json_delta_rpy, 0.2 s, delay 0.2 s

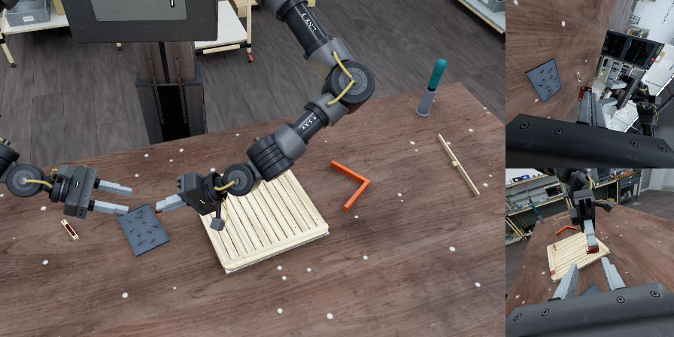R 470 -46 207, 0 92 -38, 100 0 0, 43. L 480 41 192, 0 -90 -44, 10 -44 89, 0. Base. Camera 1105 216 1007, -67 4 -74, 5 100 1

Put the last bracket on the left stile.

{"left": {"position": {"x": 6.1, "y": 22.3, "z": -6.4}, "rotation": {"roll": 7.5, "pitch": 8.7, "yaw": 7.1}}}
